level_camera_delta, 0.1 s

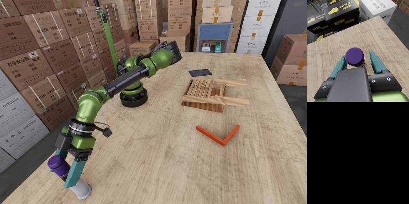R -286 369 192, -41 68 -61, -83 2 56, 70. Camera 504, -6 60 80, 100 10 0

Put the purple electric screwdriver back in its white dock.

R505491509
